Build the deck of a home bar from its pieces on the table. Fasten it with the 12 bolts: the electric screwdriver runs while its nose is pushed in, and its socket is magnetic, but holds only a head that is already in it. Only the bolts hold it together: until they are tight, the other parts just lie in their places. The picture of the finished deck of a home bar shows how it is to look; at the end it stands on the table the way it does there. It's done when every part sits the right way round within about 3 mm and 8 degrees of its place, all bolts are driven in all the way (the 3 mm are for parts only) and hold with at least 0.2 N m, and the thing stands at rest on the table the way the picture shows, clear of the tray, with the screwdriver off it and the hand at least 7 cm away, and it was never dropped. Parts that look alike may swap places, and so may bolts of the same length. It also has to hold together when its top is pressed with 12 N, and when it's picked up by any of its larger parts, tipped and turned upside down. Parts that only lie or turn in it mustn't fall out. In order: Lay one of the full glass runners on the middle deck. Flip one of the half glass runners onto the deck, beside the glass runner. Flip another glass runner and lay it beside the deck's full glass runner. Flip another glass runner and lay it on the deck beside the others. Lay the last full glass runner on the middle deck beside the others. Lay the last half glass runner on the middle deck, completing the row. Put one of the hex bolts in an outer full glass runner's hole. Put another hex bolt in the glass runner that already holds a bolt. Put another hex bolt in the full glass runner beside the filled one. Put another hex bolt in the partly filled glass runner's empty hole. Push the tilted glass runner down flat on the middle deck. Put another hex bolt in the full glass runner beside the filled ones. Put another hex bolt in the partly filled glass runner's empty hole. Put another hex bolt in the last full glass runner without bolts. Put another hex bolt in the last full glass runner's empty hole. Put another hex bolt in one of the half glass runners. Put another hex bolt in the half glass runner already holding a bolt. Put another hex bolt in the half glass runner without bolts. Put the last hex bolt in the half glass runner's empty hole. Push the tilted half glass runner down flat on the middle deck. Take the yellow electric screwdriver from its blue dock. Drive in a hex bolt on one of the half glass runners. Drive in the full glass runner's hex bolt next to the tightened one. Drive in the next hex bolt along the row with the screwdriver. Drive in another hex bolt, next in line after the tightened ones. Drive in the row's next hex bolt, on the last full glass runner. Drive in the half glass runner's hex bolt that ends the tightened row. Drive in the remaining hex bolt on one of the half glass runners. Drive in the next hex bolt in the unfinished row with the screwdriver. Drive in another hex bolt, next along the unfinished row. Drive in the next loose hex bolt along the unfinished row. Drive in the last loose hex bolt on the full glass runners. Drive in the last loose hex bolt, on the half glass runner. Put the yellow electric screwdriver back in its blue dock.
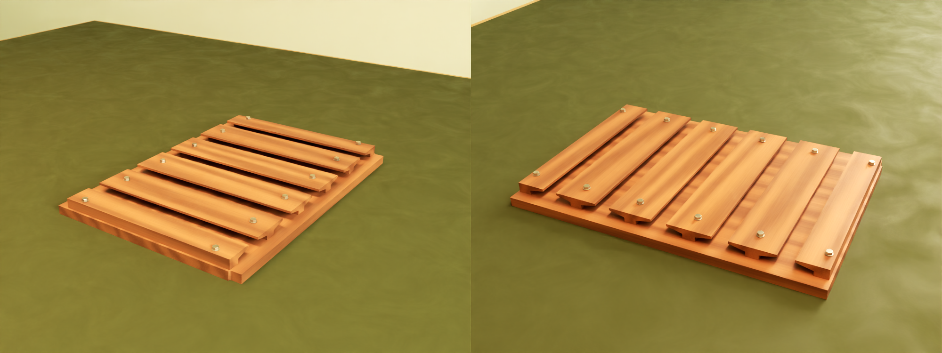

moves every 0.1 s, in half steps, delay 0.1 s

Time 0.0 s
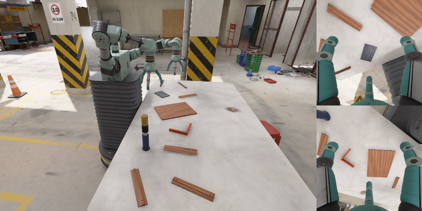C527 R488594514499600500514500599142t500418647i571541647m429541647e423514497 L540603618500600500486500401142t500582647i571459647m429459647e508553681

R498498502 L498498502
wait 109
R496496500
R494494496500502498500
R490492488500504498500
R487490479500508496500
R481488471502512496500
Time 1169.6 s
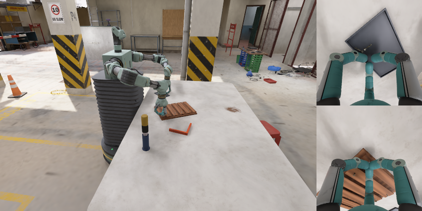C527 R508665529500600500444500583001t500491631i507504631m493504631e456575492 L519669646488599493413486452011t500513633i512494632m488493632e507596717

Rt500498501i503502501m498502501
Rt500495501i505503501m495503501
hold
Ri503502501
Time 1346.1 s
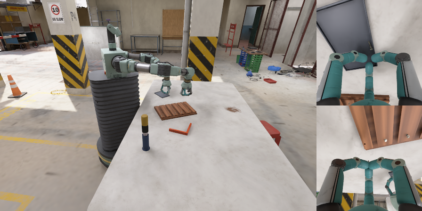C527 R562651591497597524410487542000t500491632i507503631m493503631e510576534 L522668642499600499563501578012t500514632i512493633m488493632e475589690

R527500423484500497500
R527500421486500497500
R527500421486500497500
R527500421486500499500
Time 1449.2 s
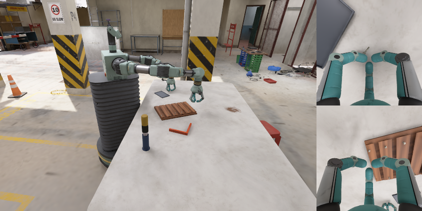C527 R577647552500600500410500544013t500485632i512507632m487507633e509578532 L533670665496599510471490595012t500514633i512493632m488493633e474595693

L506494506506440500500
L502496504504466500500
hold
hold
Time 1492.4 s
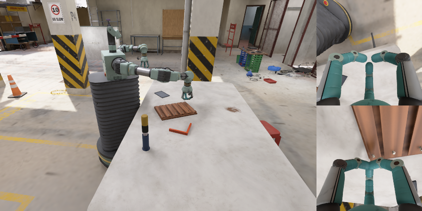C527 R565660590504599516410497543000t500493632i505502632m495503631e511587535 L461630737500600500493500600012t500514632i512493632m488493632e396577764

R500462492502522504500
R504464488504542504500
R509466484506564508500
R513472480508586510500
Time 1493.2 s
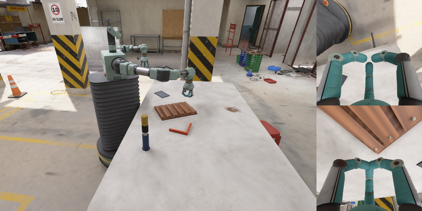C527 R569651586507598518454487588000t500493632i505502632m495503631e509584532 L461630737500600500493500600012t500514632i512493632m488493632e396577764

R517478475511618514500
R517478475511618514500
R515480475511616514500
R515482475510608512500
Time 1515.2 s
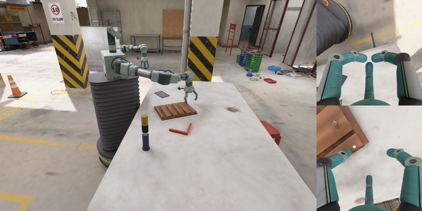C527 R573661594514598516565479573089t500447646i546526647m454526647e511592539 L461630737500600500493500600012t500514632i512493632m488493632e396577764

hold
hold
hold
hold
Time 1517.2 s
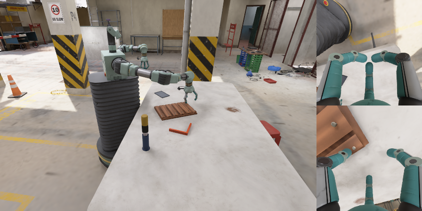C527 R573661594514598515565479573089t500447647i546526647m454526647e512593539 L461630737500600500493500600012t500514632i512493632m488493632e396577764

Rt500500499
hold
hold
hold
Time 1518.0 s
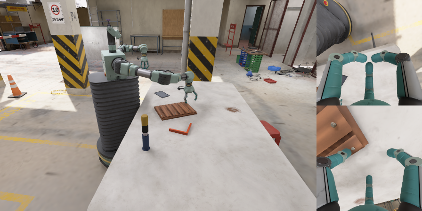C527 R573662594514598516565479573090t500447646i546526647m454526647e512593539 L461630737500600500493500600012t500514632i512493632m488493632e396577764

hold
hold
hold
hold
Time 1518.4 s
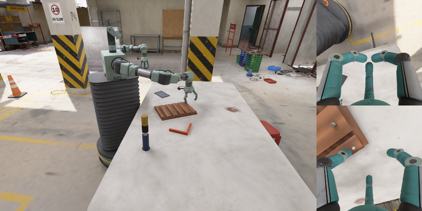C527 R573661594514598515565479573089t500447647i546526647m454526647e512593539 L461630737500600500493500600012t500514632i512493632m488493632e396577764

hold
hold
hold
hold
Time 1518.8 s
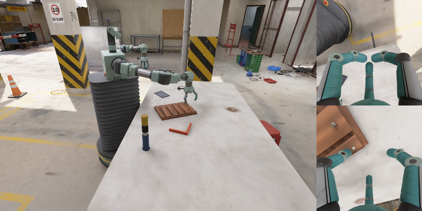C527 R573661594514598515565480573089t500447647i546526647m454526647e512593539 L461630737500600500493500600012t500514632i512493632m488493632e396577764

hold
hold
hold
hold
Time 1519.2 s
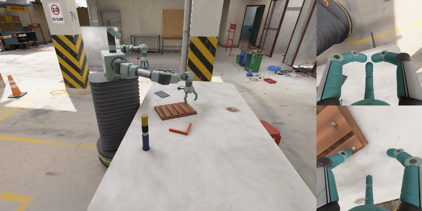C527 R573661594514598515565480573089t500447647i546526647m454526647e512593539 L461630737500600500493500600012t500514632i512493632m488493632e396577764

hold
hold
hold
hold
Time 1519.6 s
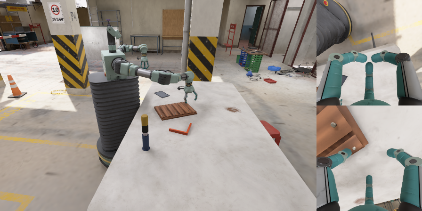C527 R573661594514598515565480573089t500447647i546526647m454526647e512593539 L461630737500600500493500600012t500514632i512493632m488493632e396577764

hold
hold
Rt500501500
hold
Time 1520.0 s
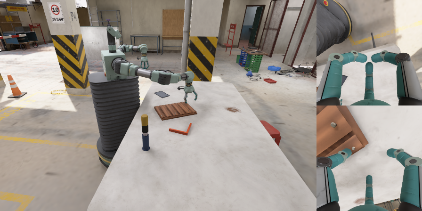C527 R573661594514598515565480573089t500447647i546526647m454526647e512593539 L461630737500600500493500600012t500514632i512493632m488493632e396577764

hold
hold
hold
hold
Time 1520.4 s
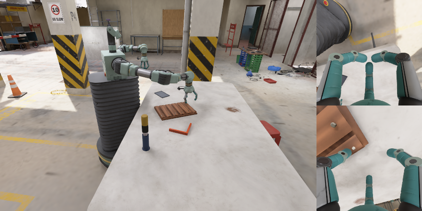C527 R573662594514598515565480573089t500447647i546526647m454526647e512593539 L461630737500600500493500600012t500514632i512493632m488493632e396577764

hold
hold
hold
hold
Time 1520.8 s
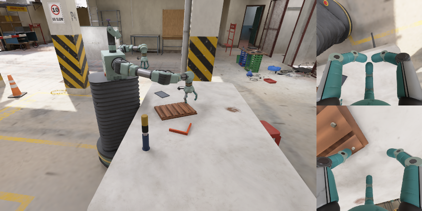C527 R573662594514598515565480573089t500447647i546526647m454526647e512593539 L461630737500600500493500600012t500514632i512493632m488493632e396577764

hold
hold
hold
hold
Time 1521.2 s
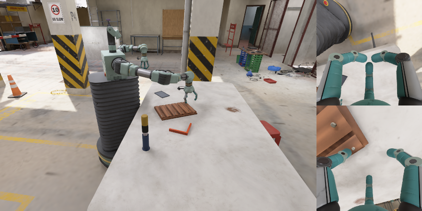C527 R573662594514598515565480573089t500447647i546526647m454526647e512593539 L461630737500600500493500600012t500514632i512493632m488493632e396577764

Rt500502501
hold
hold
hold
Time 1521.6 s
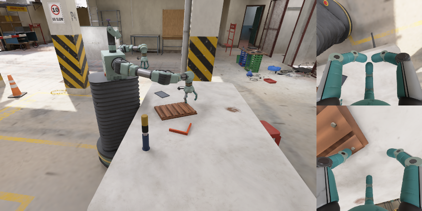C527 R573661594513598515565480573089t500447647i546526647m454526647e512593539 L461630737500600500493500600012t500514632i512493632m488493632e396577764

Rt500501500
hold
hold
hold
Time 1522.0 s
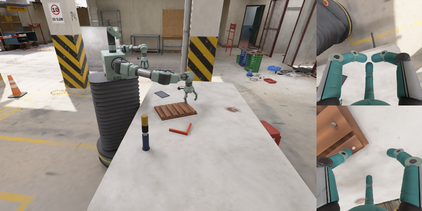C527 R573661594513598515565480573089t500447647i546526647m454526647e512593540 L461630737500600500493500600012t500514632i512493632m488493632e396577764

Rt500501499
hold
R498500502
R498500502t500501500
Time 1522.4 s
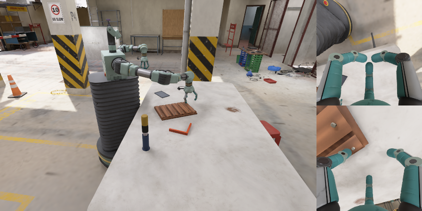C527 R573662594513598515565480573089t500447646i546526647m454526647e512593540 L461630737500600500493500600012t500514632i512493632m488493632e396577764

R498500504
hold
Rt500501501
hold
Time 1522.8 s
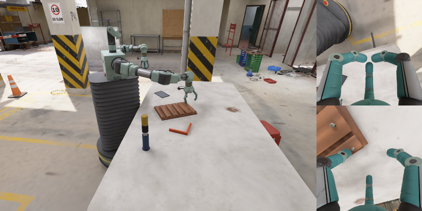C527 R573662594514598515565479573089t500447646i546526647m454526647e512593540 L461630737500600500493500600012t500514632i512493632m488493632e396577764

hold
hold
hold
hold
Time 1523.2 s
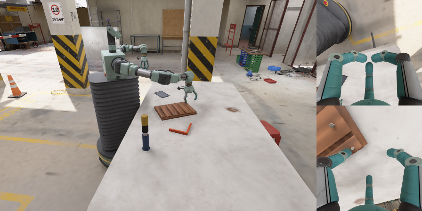C527 R573661595513598515565480573089t500447647i546526647m454526647e512593540 L461630737500600500493500600012t500514632i512493632m488493632e396577764

hold
hold
hold
hold
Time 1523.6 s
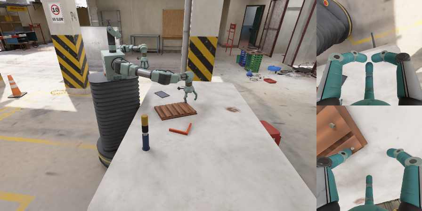C527 R573661595513598515565480573089t500447647i546526647m454526647e512593540 L461630737500600500493500600012t500514632i512493632m488493632e396577764

hold
hold
hold
hold
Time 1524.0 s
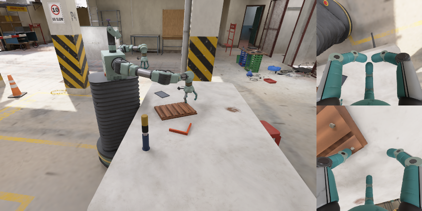C527 R573661595513598515565480573089t500447647i546526647m454526647e512593540 L461630737500600500493500600012t500514632i512493632m488493632e396577764

hold
hold
hold
hold
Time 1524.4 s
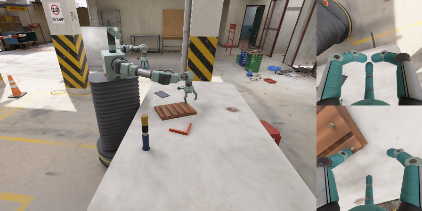C527 R573661595513598515565480573089t500447647i546526647m454526647e512593540 L461630737500600500493500600012t500514632i512493632m488493632e396577764

hold
hold
Rt500501500
hold
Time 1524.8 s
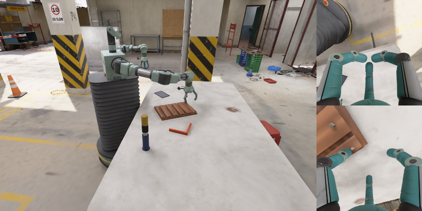C527 R573661595513598515565480573089t500447647i546526647m454526647e512593540 L461630737500600500493500600012t500514632i512493632m488493632e396577764

hold
hold
hold
hold
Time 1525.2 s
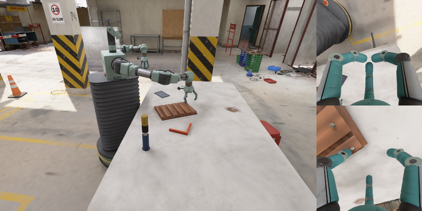C527 R573662595513598515565480573089t500447647i546526647m454526647e512593540 L461630737500600500493500600012t500514632i512493632m488493632e396577764

hold
hold
hold
hold
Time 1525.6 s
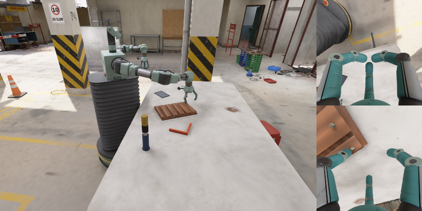C527 R573662595513598515565480573089t500447647i546526647m454526647e512593540 L461630737500600500493500600012t500514632i512493632m488493632e396577764

hold
hold
hold
hold
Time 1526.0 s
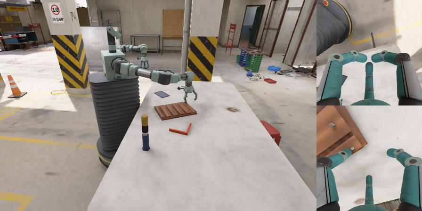C527 R573662595513598515565480573089t500447647i546526647m454526647e512593540 L461630737500600500493500600012t500514632i512493632m488493632e396577764

hold
Rt500502500
hold
hold
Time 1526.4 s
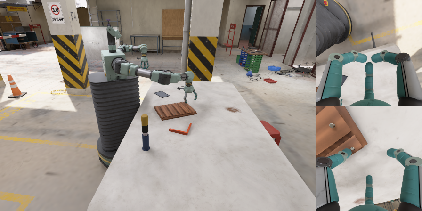C527 R573662595513598515565480573089t500447647i546526647m454526647e512593540 L461630737500600500493500600012t500514632i512493632m488493632e396577764

hold
hold
Rt500501500
hold
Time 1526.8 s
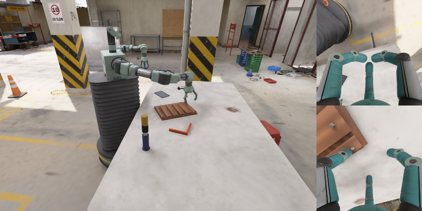C527 R573662595513598515565480573089t500448646i546526647m454526647e512593540 L461630737500600500493500600012t500514632i512493632m488493632e396577764

hold
hold
Rt500499500
hold
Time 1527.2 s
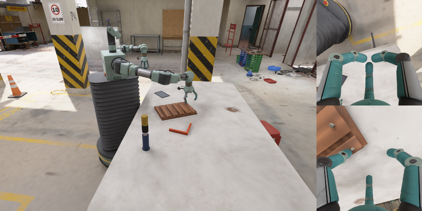C527 R573662595513598515565479573089t500448646i546526647m454526647e512593540 L461630737500600500493500600012t500514632i512493632m488493632e396577764

hold
Rt500499501
hold
hold
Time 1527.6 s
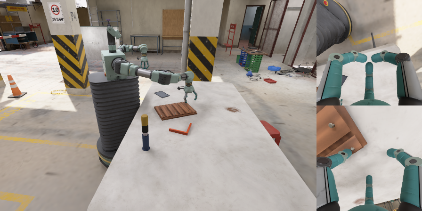C527 R573662595514598516565479573089t500448646i546526647m454526647e512593540 L461630737500600500493500600012t500514632i512493632m488493632e396577764

R498502500
R500502502
Rt500498500
hold
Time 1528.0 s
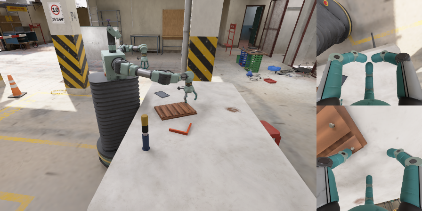C527 R573661595514598515565480573089t500447647i546526647m454526647e512593540 L461630737500600500493500600012t500514632i512493632m488493632e396577764

hold
hold
hold
hold
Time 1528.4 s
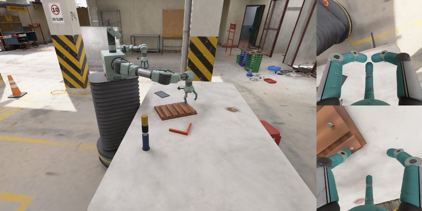C527 R573661595513598515565480573090t500446647i546526647m454526647e512593540 L461630737500600500493500600012t500514632i512493632m488493632e396577764

Rt500501500
hold
hold
hold
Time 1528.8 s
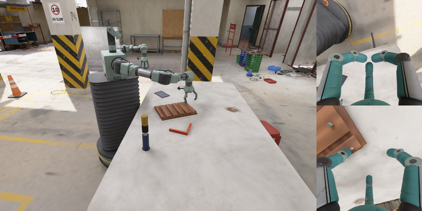C527 R573662595513598515565480573090t500446646i546526647m454526647e512593540 L461630737500600500493500600012t500514632i512493632m488493632e396577764

hold
hold
hold
hold
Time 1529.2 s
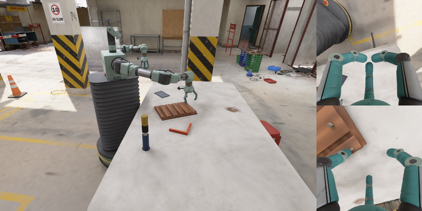C527 R573662595513598515565480573090t500447646i546526647m454526647e512593540 L461630737500600500493500600012t500514632i512493632m488493632e396577764

Rt500501501
hold
hold
Rt500501500
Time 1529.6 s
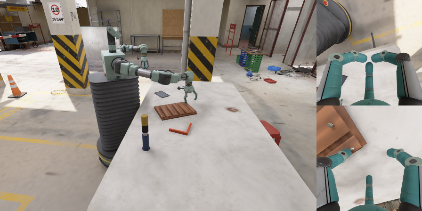C527 R573661595513598515565480573090t500447647i546526647m454526647e512593540 L461630737500600500493500600012t500514632i512493632m488493632e396577764

hold
hold
hold
hold
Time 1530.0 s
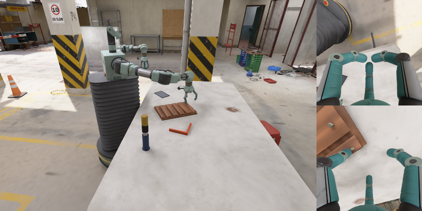C527 R573661595513598515565480573089t500447647i546526647m454526647e512593540 L461630737500600500493500600012t500514632i512493632m488493632e396577764

hold
hold
hold
Rt500501500
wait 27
R500500498
R502500498
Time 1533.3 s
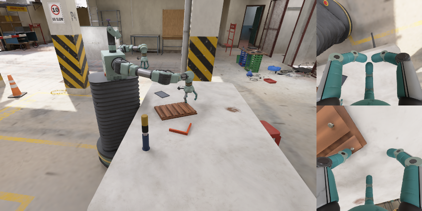C527 R573662595513598515565480573089t500447647i546526647m454526647e512593540 L461630737500600500493500600012t500514632i512493632m488493632e396577764

R504500498502502498500
hold
hold
Rt500499500
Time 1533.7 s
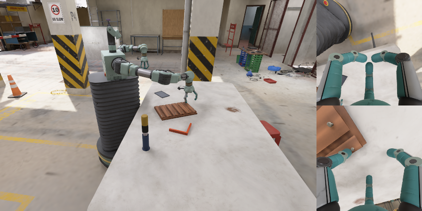C527 R573661595514598515566479573089t500448647i546526647m454526647e512593541 L461630737500600500493500600012t500514632i512493632m488493632e396577764

Rt500499500
R498500498500500500500
hold
hold
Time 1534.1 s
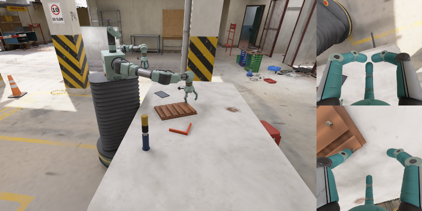C527 R573661595514598516566479572089t500447646i546526647m454526647e512593541 L461630737500600500493500600012t500514632i512493632m488493632e396577764

R500500498
hold
hold
hold
